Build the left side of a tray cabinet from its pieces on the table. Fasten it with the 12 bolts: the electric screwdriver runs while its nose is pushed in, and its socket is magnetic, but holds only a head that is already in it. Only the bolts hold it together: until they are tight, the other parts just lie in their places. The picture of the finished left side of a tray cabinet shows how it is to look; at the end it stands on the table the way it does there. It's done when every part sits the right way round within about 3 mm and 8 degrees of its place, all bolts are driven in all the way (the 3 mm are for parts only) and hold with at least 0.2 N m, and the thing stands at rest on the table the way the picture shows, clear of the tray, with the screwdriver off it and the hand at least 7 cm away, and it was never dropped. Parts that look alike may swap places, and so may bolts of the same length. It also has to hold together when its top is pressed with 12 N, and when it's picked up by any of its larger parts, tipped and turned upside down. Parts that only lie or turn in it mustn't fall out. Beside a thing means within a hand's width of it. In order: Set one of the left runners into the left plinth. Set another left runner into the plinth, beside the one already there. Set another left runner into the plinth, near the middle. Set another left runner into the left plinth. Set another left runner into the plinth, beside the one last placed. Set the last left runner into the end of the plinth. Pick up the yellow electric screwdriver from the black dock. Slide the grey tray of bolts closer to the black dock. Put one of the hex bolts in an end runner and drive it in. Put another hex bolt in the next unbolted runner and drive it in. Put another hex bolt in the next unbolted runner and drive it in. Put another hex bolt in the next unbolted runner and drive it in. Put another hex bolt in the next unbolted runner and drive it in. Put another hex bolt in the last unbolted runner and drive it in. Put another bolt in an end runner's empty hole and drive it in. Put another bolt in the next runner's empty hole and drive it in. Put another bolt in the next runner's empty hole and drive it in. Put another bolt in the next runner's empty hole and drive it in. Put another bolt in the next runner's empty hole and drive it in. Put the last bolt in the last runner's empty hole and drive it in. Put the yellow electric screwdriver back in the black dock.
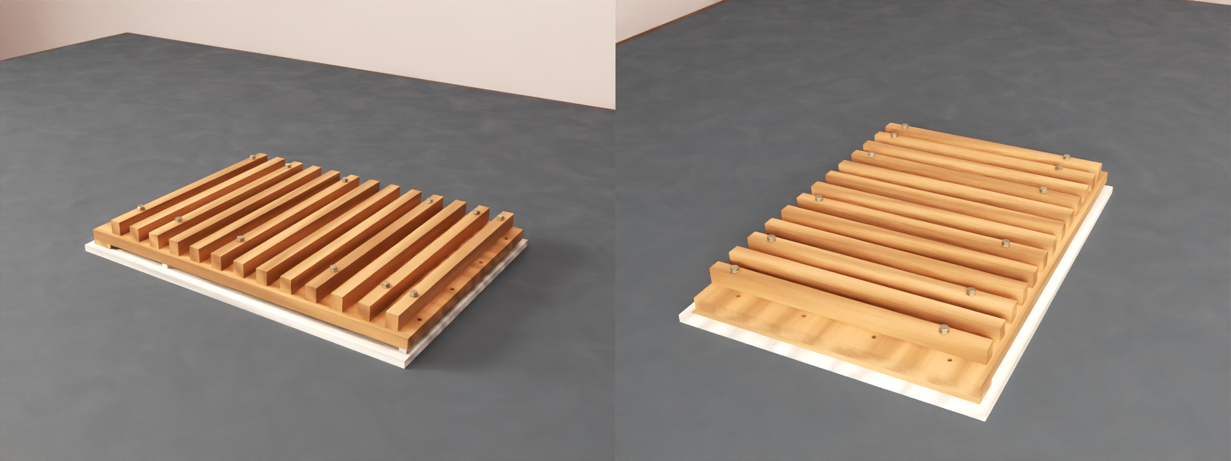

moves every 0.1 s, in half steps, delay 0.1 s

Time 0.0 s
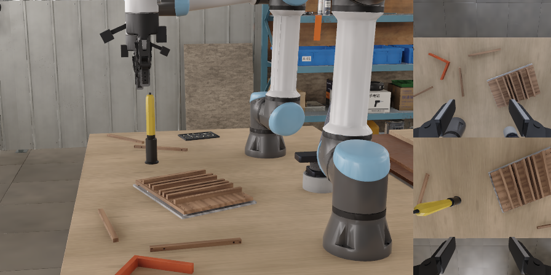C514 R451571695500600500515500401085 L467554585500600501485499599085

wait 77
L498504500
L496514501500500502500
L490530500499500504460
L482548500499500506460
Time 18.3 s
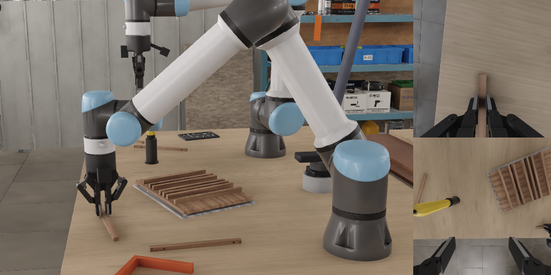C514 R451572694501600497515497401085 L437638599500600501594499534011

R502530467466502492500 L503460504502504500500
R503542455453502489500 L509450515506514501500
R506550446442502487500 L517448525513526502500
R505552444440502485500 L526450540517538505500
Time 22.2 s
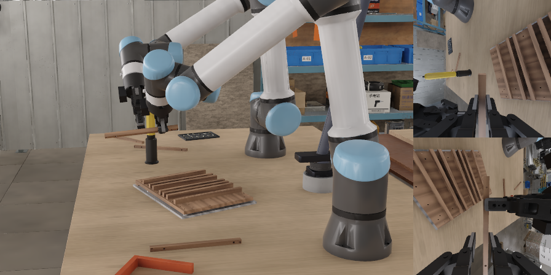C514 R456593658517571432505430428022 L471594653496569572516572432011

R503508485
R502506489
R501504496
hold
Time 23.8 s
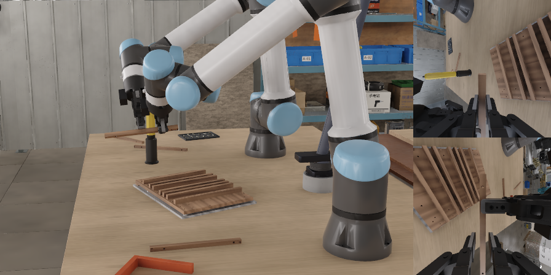C514 R456595655517571432505430429019 L471594653496569572516572432011

hold
hold
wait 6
L500500500500500500517
hold
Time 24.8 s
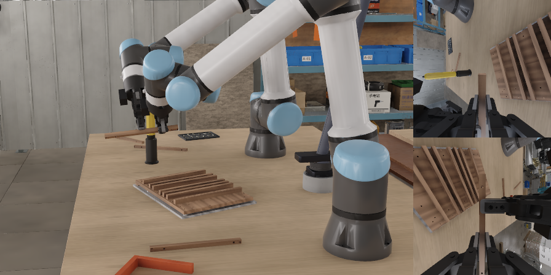C514 R456595655517571431504430429008 L471594653496569572516572432011

hold
hold
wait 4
L500498498
L499494494
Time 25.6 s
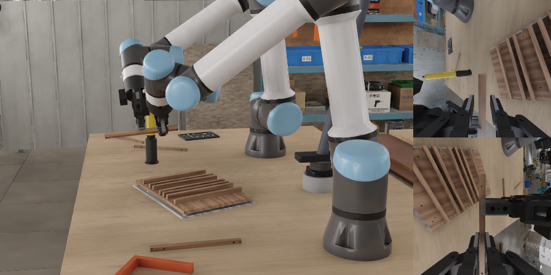C514 R456595655517571432505430429008 L471594653496569572516572432028

L500490490
L502480479
L506470468
R500502500502500502500 L507464454500498498500
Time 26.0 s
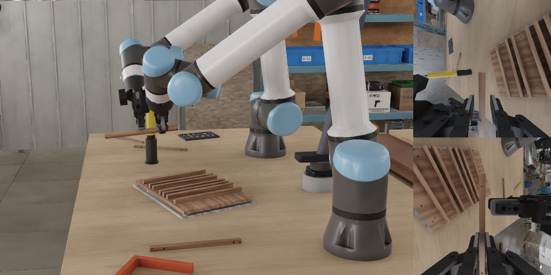C514 R456595655517571431505430429008 L471591650496569572516572432028

R502504502505498503500 L509466441495496497505
R510512508512494508500 L512476428491494494500
R520524519521490514500 L515492420486492489497
R530540529534484520500 L519510409481488485500
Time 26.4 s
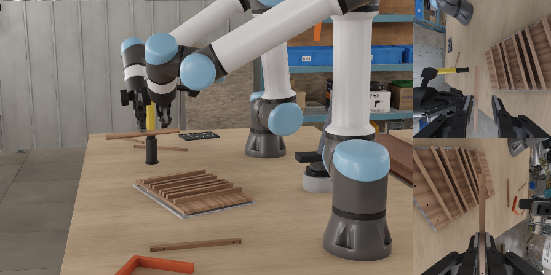C514 R458597657515576436510435425008 L473585636495572569521568430032

R538550539546478526500 L521522400478484484500
R543554545552474527500 L522528402477482484500
R548558546556472526500 L524526402475480485500
R545560542553472522500 L523526400473480485500
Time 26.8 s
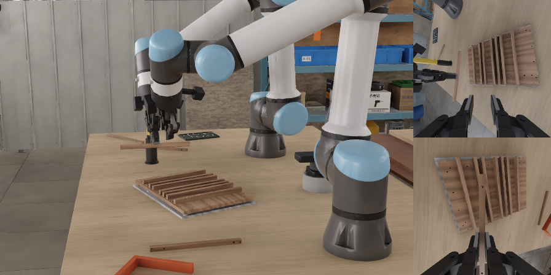C514 R466608665508594467533466412008 L478589615496582557537554425030

R538560537546476517500 L522528396473480485500
R526554528533482510500 L523528398473480487500
R518544519524488506500 L524528395473478487500
R510532508513494504500 L525526397473478489500
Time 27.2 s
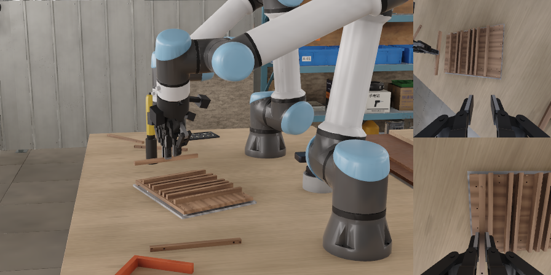C514 R473620673501600496549496413008 L483595593497591541554536424030

R504520501 L524526395473478489500
R500510500 L525526397474478491500
L526528395472476491500
L525528399472476493500
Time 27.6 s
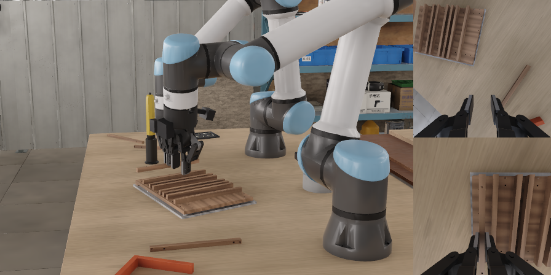C514 R474624673500600500551500414008 L488601570498597524568519429030

L524528402475476495500
L522524414476480494500
L516518428479484496500
L512514447483488497500
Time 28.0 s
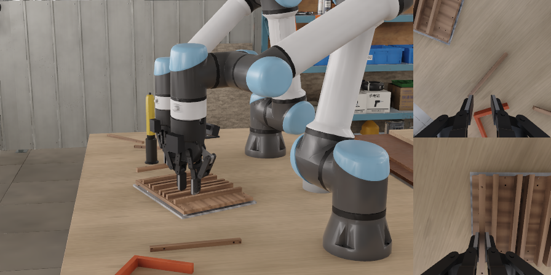C514 R474624673500600500551500414008 L493607551499600508579505439030

L508508466489492498500
L503504483494496499500
hold
L500500500498500500500
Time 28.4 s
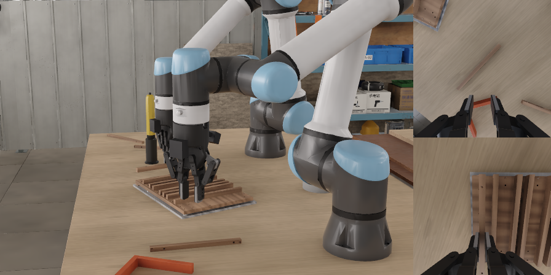C514 R474624673500600500551500414008 L495608544500600502582501443030

hold
hold
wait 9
R502504502
R506508501
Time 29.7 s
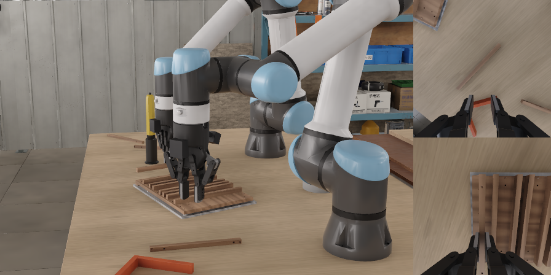C514 R474624673500600500551500414008 L495608544500600501582501443030

R508510500502500500500
R506510501
R506510501500500498500
R506508501500500498500
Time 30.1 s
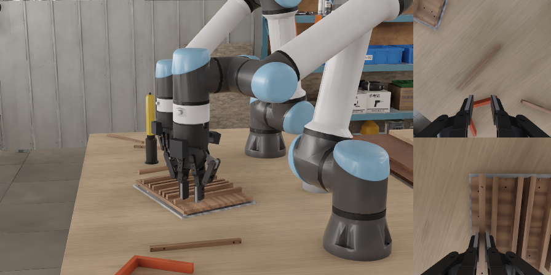C514 R475626673500600501551501414008 L495608544500600501582501443030

R504510501
R502512502
R500512502
R500512500
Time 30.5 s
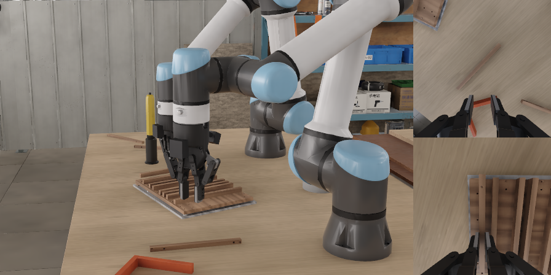C514 R476629674501600501551500414008 L495608544500600501582501443030

R500512500
R500508498
R500504498
hold
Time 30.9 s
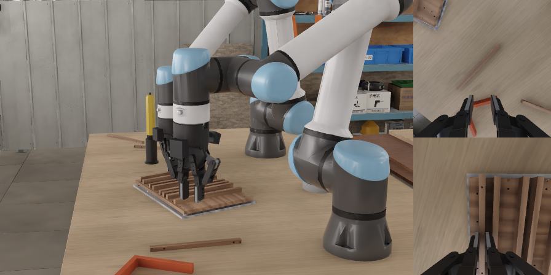C514 R476631673501600501551500414008 L495608544500600501582501443030

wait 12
R500502500
R500504500
hold
R500502500
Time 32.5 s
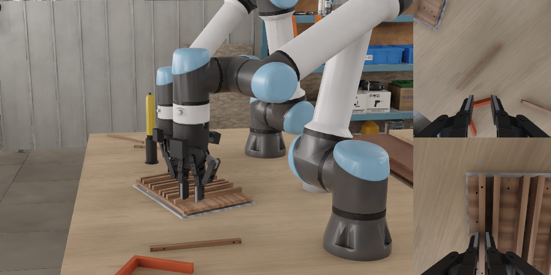C514 R476631673501600501551500414008 L495608544500600501582501443030

R500504502
hold
R500504500
hold
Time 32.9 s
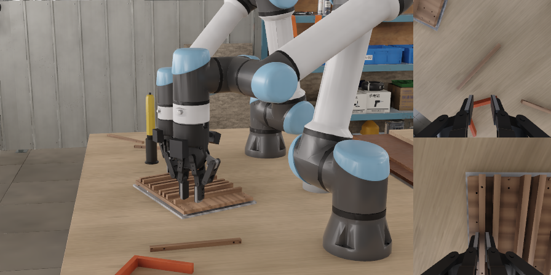C514 R476632673501600500550500414008 L495608544500600501582501443030

hold
hold
R500502502
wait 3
R502502500502500500514
R500502500502500500507
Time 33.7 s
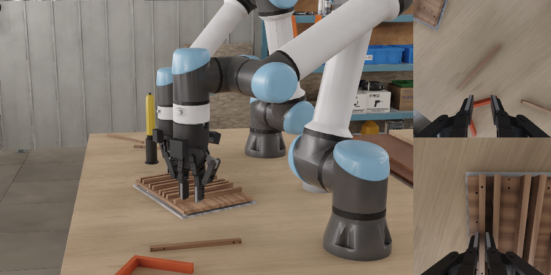C514 R476632673501600500550500414008 L495608544500600501582501443030

hold
R502506500
hold
hold
hold
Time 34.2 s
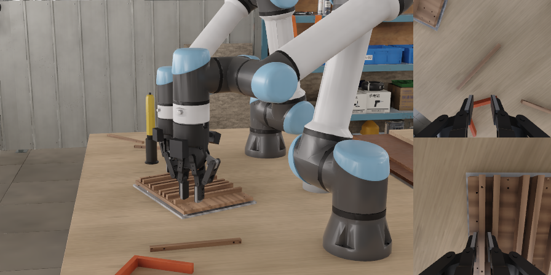C514 R476631673501600500550500414016 L495608544500600501582501443030

R502506502
R502504502
R502496500
R502488500
R498478500
R498474502
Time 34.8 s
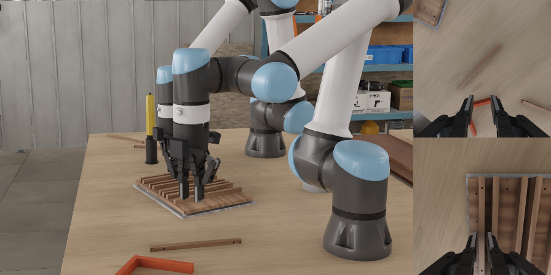C514 R476630673501600501550500414016 L495608544500600501582501443030

R498476500
R500482498
R500488498
hold
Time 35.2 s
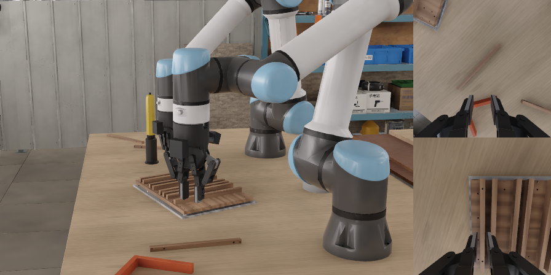C514 R476625673501600501550500414016 L495608544500600501582501443030

hold
hold
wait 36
L500502500502498500500
L501508504504492499500
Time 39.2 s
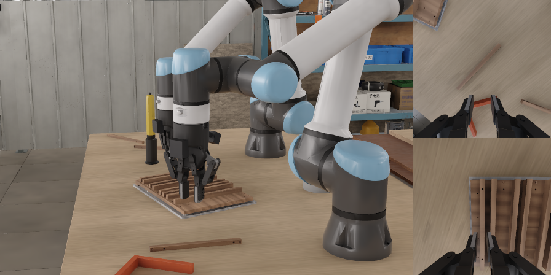C514 R476624673501600501550500414016 L495608544500600501582501443030

L500520510508482500500
L499534516512472500500
L500544520518462497500
L501554524523452493500
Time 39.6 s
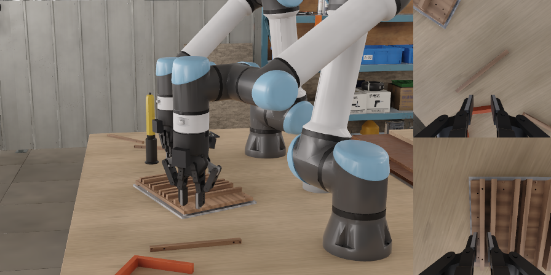C514 R476624673501600501550500414016 L495613547500600508591504458030

L501558524523450493500
L502550522521458494500
L504540520517466493500
L503526514511476496500
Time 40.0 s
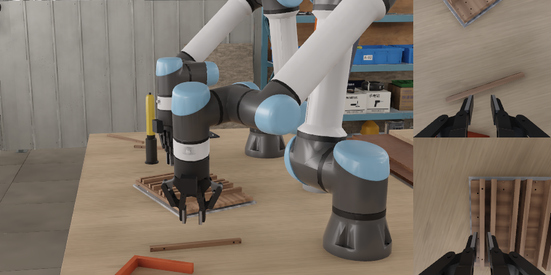C514 R476624673501600501550500414016 L495625552500597525600502491030

L500516508506486497500
hold
L500500502
hold
